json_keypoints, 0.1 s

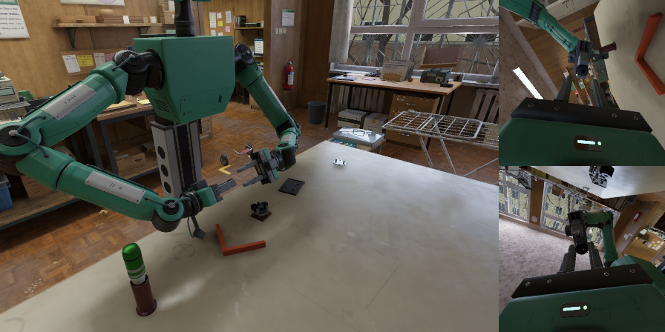R 468 -190 183, 0 100 -1, -87 -1 -50, 25. L 476 -133 188, -1 -100 -1, 50 0 -86, 37. Base. Camera 1014 -663 602, -62 64 -45, 72 69 -2
{"right": {"points": [468.3, -310.4, 183.9, 487.5, -190.3, 193.8, 448.8, -190.5, 171.4]}, "left": {"points": [477.1, -12.8, 188.7, 490.7, -132.7, 163.6, 462.2, -132.8, 212.5]}, "base": [0.0, 0.0, 0.000]}

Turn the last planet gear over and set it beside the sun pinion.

{"right": {"points": [468.3, -310.4, 183.9, 476.8, -190.4, 187.7, 459.5, -190.5, 177.7]}, "left": {"points": [476.1, -16.1, 187.9, 489.9, -135.9, 162.6, 461.3, -136.2, 211.5]}}
